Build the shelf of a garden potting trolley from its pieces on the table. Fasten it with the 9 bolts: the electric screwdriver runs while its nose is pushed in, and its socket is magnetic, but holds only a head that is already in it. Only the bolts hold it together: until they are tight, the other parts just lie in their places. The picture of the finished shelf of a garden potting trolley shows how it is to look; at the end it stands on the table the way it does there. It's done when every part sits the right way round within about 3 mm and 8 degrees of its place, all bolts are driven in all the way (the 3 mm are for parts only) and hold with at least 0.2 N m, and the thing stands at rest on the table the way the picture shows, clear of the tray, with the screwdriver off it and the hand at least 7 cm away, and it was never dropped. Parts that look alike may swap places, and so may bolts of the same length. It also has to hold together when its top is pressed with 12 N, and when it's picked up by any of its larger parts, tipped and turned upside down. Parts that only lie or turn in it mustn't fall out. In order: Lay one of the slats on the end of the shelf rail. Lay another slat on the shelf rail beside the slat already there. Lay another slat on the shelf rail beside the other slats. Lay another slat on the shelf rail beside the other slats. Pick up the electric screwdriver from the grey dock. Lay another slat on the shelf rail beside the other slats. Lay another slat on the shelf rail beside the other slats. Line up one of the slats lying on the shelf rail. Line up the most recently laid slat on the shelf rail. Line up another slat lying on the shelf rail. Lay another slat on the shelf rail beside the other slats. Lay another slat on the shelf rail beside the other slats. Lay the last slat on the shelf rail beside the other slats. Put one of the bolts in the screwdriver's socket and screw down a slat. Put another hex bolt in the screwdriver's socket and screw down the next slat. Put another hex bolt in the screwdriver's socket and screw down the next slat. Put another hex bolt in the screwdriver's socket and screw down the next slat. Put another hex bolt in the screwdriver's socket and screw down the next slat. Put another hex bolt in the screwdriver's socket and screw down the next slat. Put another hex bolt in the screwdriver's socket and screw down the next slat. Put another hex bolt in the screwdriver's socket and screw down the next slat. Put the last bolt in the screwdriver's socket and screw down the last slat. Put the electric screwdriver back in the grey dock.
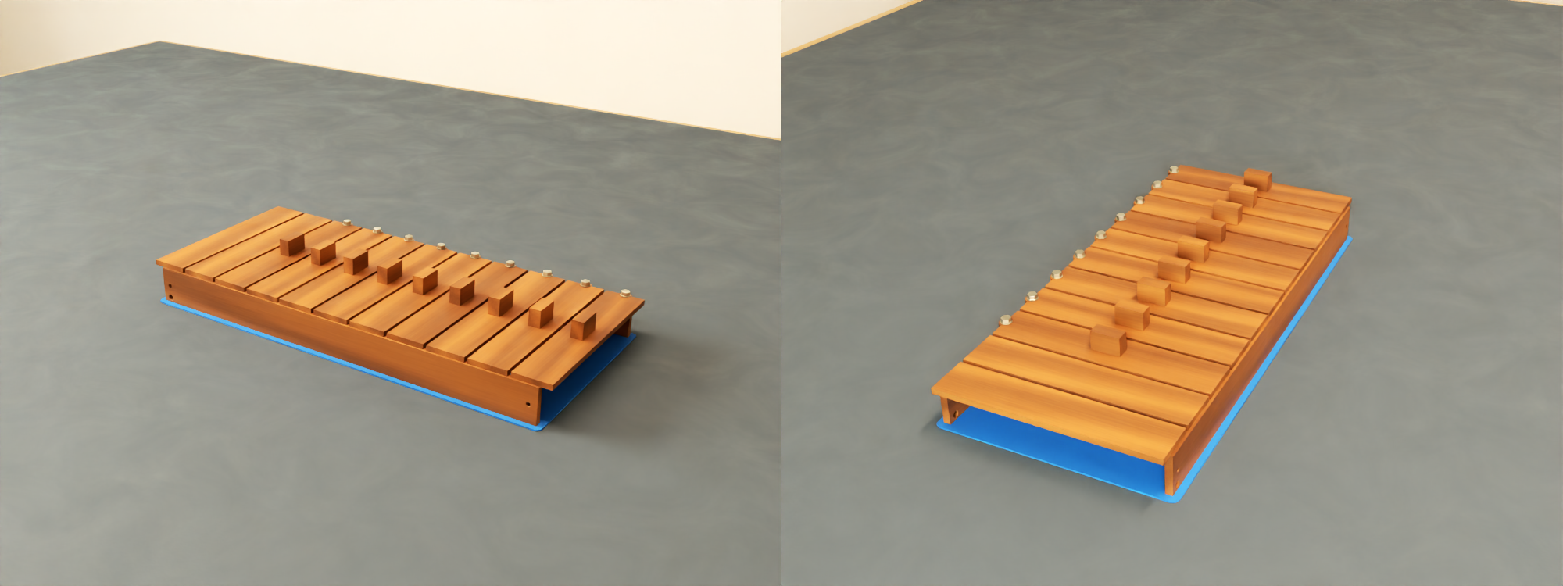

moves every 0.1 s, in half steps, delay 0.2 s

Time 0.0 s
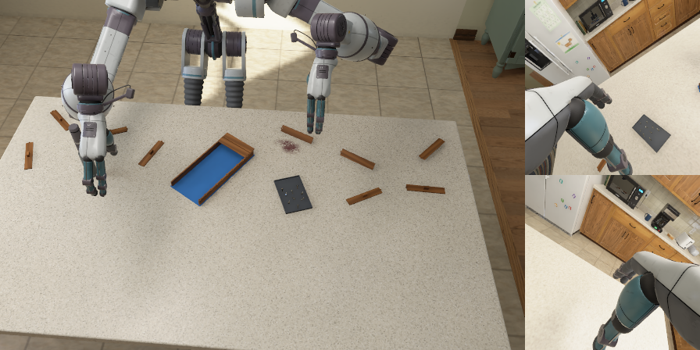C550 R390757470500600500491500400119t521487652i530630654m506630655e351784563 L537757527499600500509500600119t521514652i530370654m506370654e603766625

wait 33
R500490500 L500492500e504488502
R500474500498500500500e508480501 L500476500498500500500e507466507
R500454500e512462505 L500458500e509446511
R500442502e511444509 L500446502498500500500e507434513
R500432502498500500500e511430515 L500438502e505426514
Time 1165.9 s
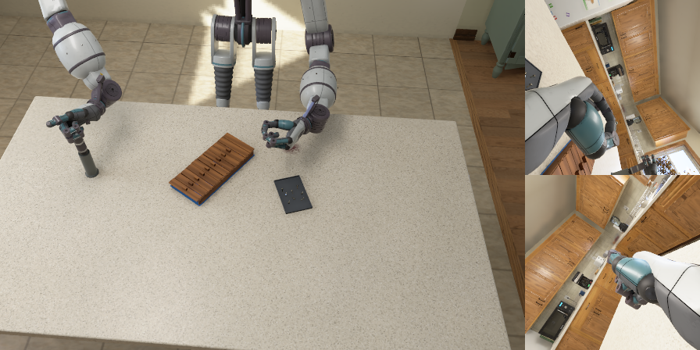C550 R352780518532501405405500468000t574622597i532555584m507546587e315708645 L497794543403476494496493600000t524451633i528436635m509446586e559803685

Rm500531511
Rt502499500i501509502m500512502
Rt501500500
hold
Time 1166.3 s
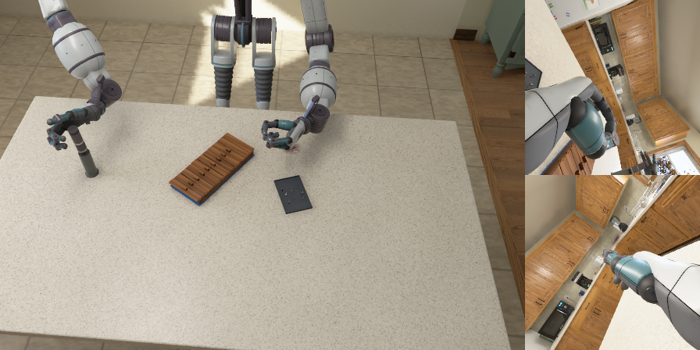C550 R352780518532501405405500468000t583618598i533598629m507601636e315708645 L497794543403476494496493600000t524451633i528436635m509446586e559803685

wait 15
R500500502
R501500506
R499500512
R500500518
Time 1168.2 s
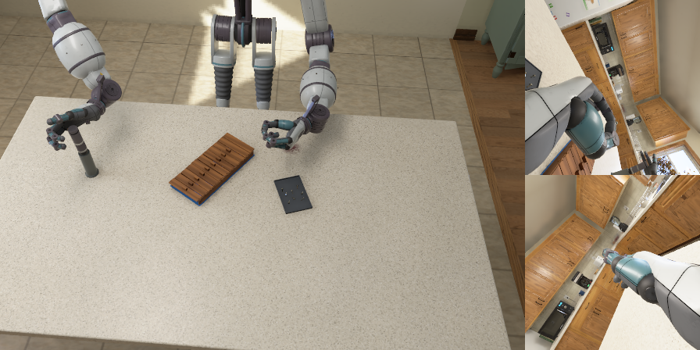C550 R352780518532501405405500468000t583618598i533600629m507605637e315708645 L497794543403476494496493600000t524451633i528436635m509446586e559803685

R500500522
R498500522
R492500523
R484500523
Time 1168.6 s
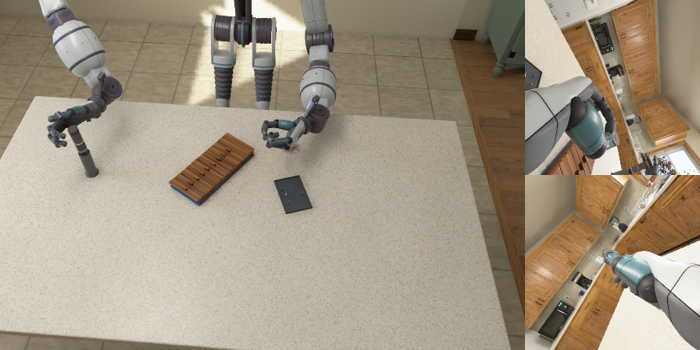C550 R352780521532501405405500468000t583618598i533600629m507605637e314708647 L497794543403476494496493600000t524451633i528436635m509446586e559803685

R476500528
R473500532
R473500540
R474500546
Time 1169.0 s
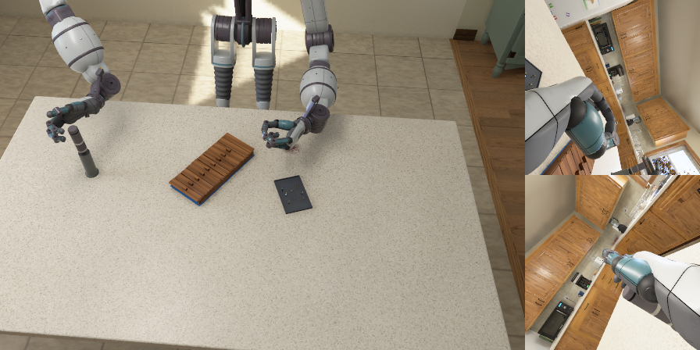C550 R349780527531501405405500469000t583618598i533600629m507605637e312707652 L497794543403476494496493600000t524451633i528436635m509446586e559803685

R474502548
R476504548
R478508546
R479514542e496494520
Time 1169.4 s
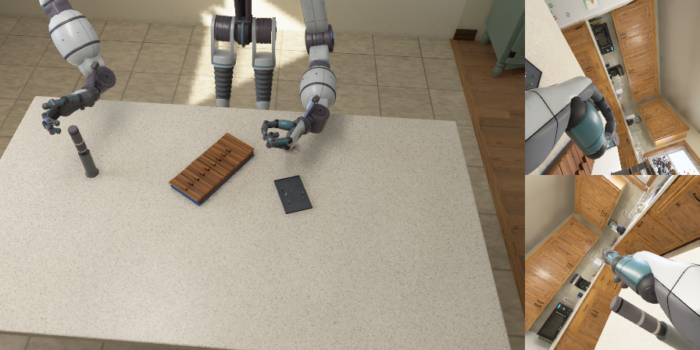C550 R343780536531501405405500469000t583618598i533601629m507605637e310705662 L497794543403476494496493600000t524451633i528436635m509446586e559803685

R483520538498500498500
R487522533
R488522529
R492516521e499510514
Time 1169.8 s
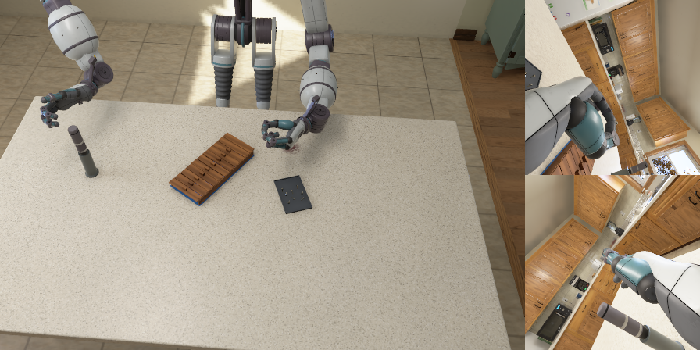C550 R339783546531501405405500469000t583618598i533601629m507605637e308703667 L497794543403476494496493600000t524451633i528436635m509446586e559803685

R497512512
hold
R500500500
hold
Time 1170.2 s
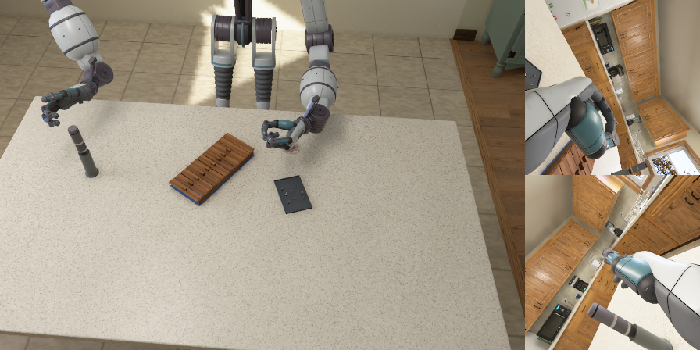C550 R337787551531500405405500469000t583618598i533601629m507605637e308705670 L497794543403476494496493600000t524451633i528436635m509446586e560803685

hold
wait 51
R501500494
R505500486
R510500471
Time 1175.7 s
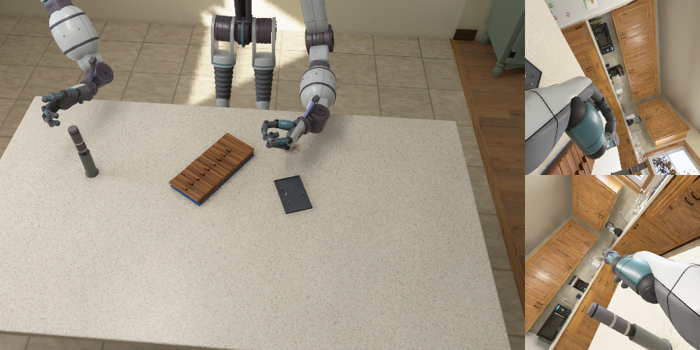C550 R337787551531500405405500469000t583618598i533601629m507605637e308705670 L497794543403476494496493600000t524451633i528436635m509446586e559803685

R514500457
R520500448
R524500446
R526500448
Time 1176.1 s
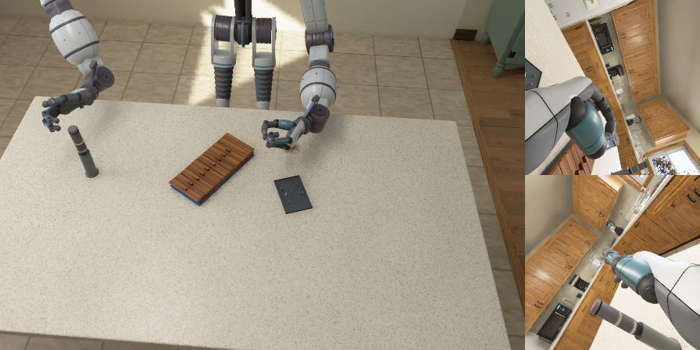C550 R339787543532500405405500468000t583618598i533601629m507605637e309707665 L497794543403476494496493600000t524451633i528436635m509446586e559803685

R526500448500500500500
R526498452
R527500460
R528500470
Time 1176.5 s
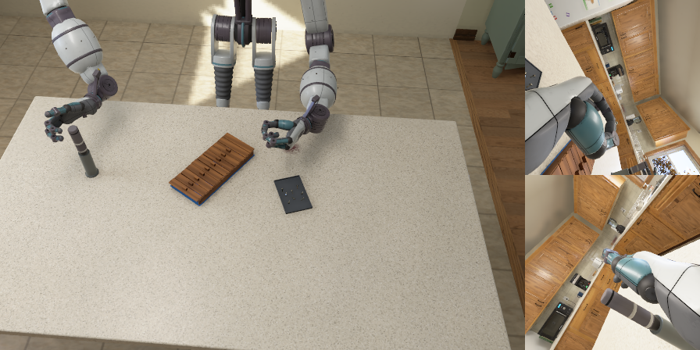C550 R345787532532500405405500468000t583618598i533601629m507605637e312710657 L497794543403476494496493600000t524451633i528436635m509446586e559803685

R526500476
R525498482e510504475
R521500486
R517500489
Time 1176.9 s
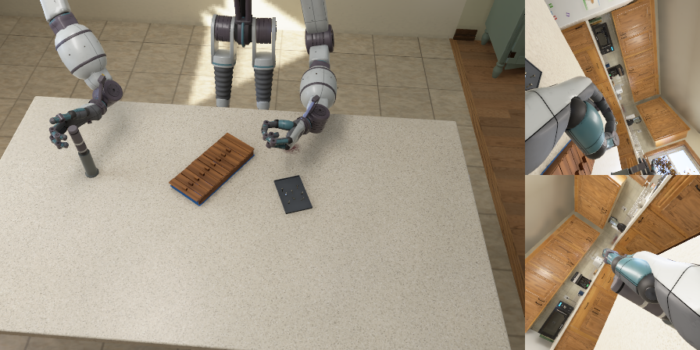C550 R351787525532500405405500468000t583618598i533601629m507605637e314713650 L497794543403476494496493600000t524451633i528436635m509446586e559803685

R515502493
R515498493
R513498493i500498500m500499499
R511500493i499487494m500486493
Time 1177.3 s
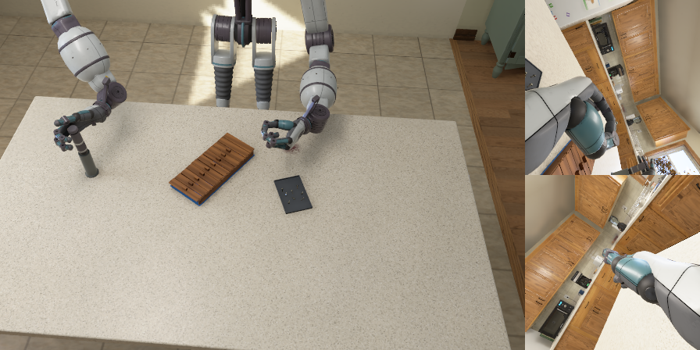C550 R355787523532500405405500468000t583618598i533601629m507605637e316713647 L497794543403476494496493600000t524451633i528436635m509446586e559803685

R509502493i499484492m500482491
R508500495i499485491m500483490
Ri500505503m500485488
R504500498m500487487
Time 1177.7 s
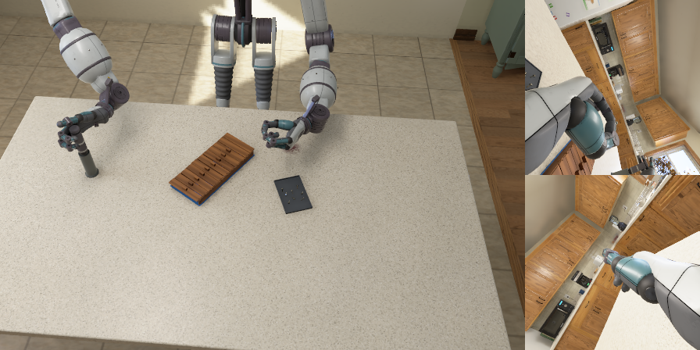C550 R357787522532500405405500468000t583618598i533587623m507590630e317714645 L497794543403476494496493600000t524451633i528436635m509446586e559803685

Ri500501500m500495495
Rt499500500i500496497m500498498
Rt497501499i500495497m500498497
Rt495502499i500494496
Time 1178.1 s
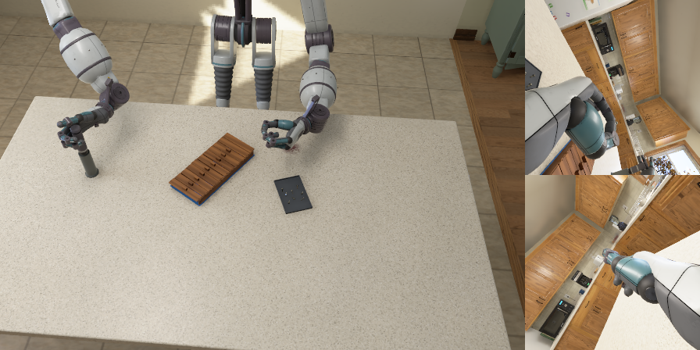C550 R357787522532500405405500468000t583618598i532590624m507577618e317714645 L497794543403476494496493600000t524451633i528436635m509446586e559803685

Rt494503499i500494496m500496496
R502500496t494503499i500494496m500496496
Rt494503499i500494496m500497496
Rm500497497
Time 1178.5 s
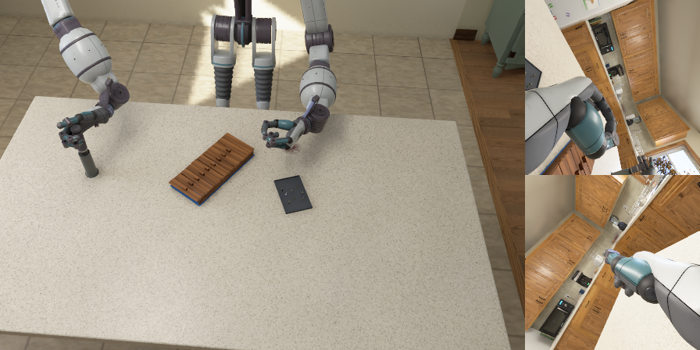C550 R357787522532500405405500468000t578620597i532582619m507574614e317714645 L497794543403476494496493600000t524451633i528436635m509446586e559803685

Rt497501499i500497497m500498497
Ri500497497m500498497
Rt498500500i500497497m500498497
R504500496i500497497m500498497
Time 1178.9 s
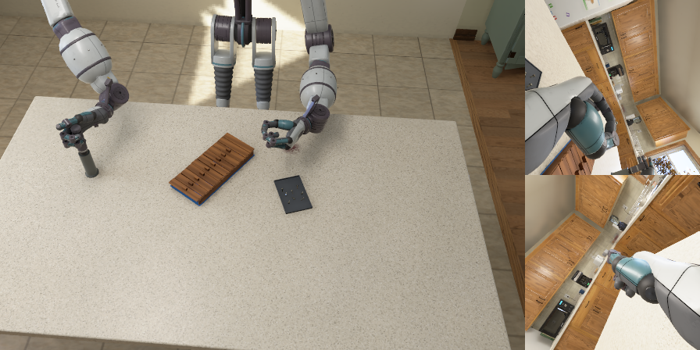C550 R357787522532500405405500468000t572623596i532577615m507571610e317714645 L497794543403476494496493600000t524451633i528436635m509446586e559803685

Ri500497497m500498497
Ri500497497m500498497
Ri500497497m500498497
Ri500497497m500498497
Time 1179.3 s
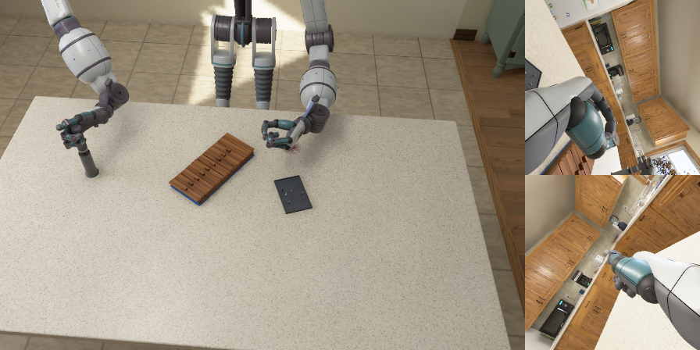C550 R357787521532500405405500468000t571623596i533574611m507569606e317714645 L497794543403476494496493600000t524451633i528436635m509446586e559803685

Ri500498497m500498497
Ri499498497m500498496
R504500496i499498497
Ri500498497m500499496
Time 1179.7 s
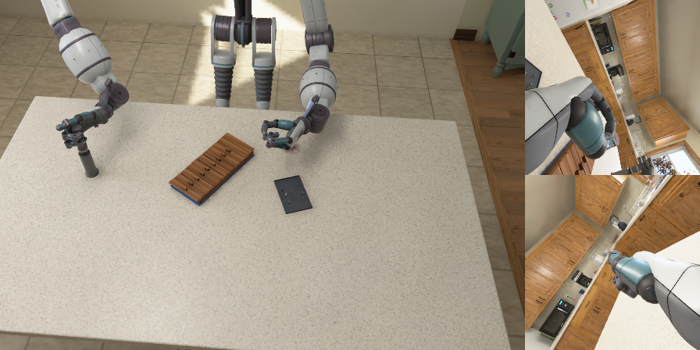C550 R357787521532500405405500468000t571623596i533570607m507567603e317714645 L497794543403476494496493600000t524451633i528436635m509446586e559803685

R504500498i500498497m500499496
Ri500498497
Ri500498497m500499497
Ri500498497m500499497
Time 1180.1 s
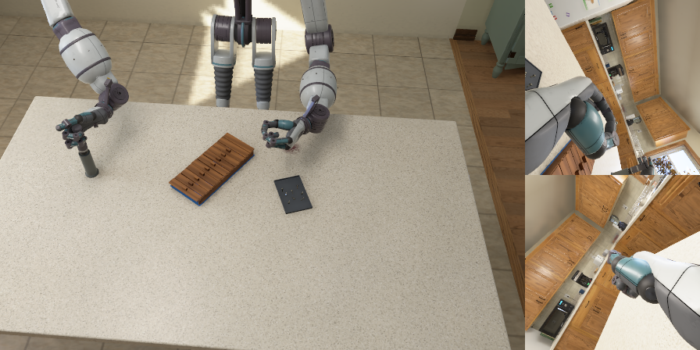C550 R356787521532500405405500468000t571623596i532568604m507565599e317714644 L497794543403476494496493600000t524451633i528436635m509446586e559803685

Ri500498497m500499497
R502500500i500498497m500499497
R502500500i500498497m500499497
Ri500498497m500499497
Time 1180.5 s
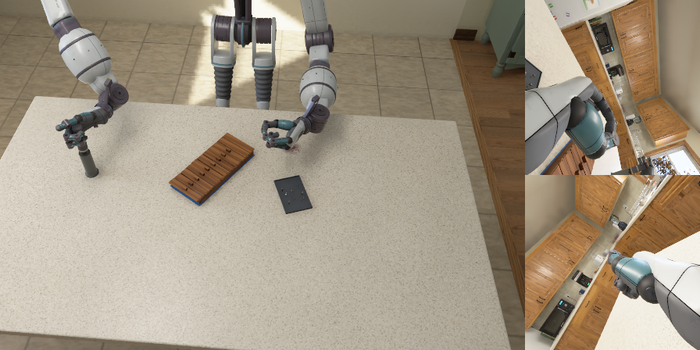C550 R357787521532500405405500468000t571623596i532566601m507563598e317714644 L497794543403476494496493600000t524451633i528436635m509446586e559803685

Ri500498497m500499496
Ri500499497
R502500498i500499497m500499496
Ri500499497
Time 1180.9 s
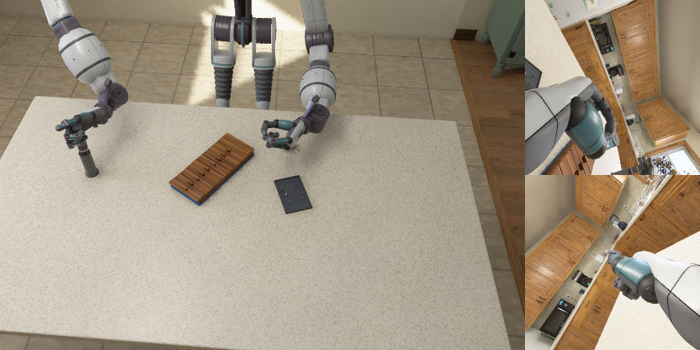C550 R356787521532500405405500468000t571623596i532563599m507561596e317714645 L497794543403476494496493600000t524451633i528436635m509446586e559803685

Rt501500500i500499497
Rt504499501i500499497m500499496
Rt508497501i500499497
Rt509496501i500499497
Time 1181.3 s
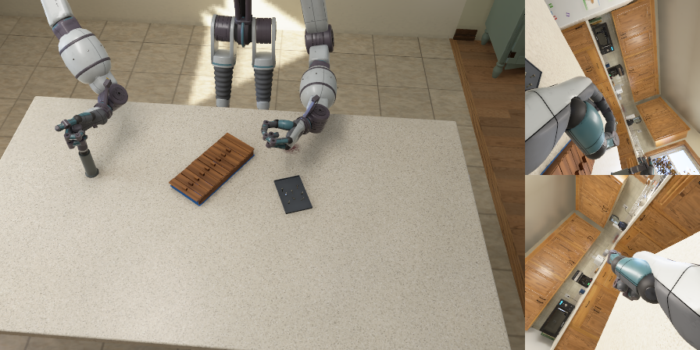C550 R356787520532500405405500468000t572622597i532562598m507560594e317714644 L497794543403476494496493600000t524451633i528436635m509446586e559803685

Rt508497501i500499497m500499496
Rt505498501i500499497
Ri500499497
Ri500499497m500499496
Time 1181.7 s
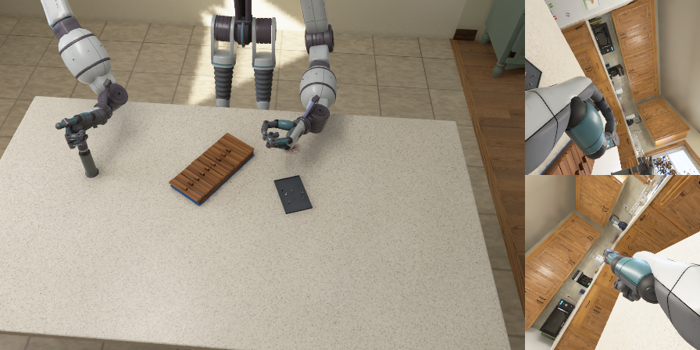C550 R356787520532500405405500468000t583618598i532560596m507558593e317714644 L497794543403476494496493600000t524451633i528436635m509446586e559803685

Ri500499497
Ri500499497
R504498502i500499497
R504492502i500499497m500500496
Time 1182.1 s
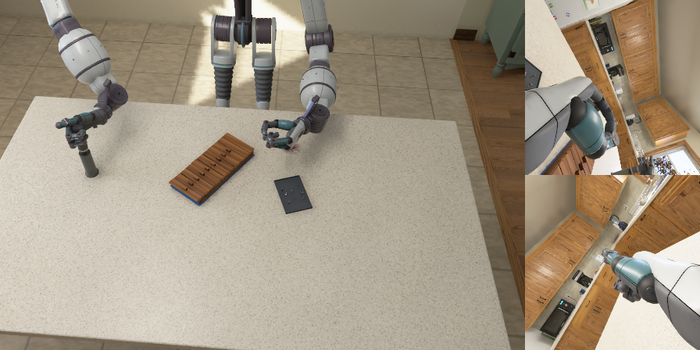C550 R356786520532500405405500468000t584617598i532559595m507557591e317714644 L497794543403476494496493600000t524451633i528436635m509446586e559803685

R504482502i500499497
R504466502i500499497m500500496
R504452502i500499497m500500496
R500440502i500499496m500500496e486468519
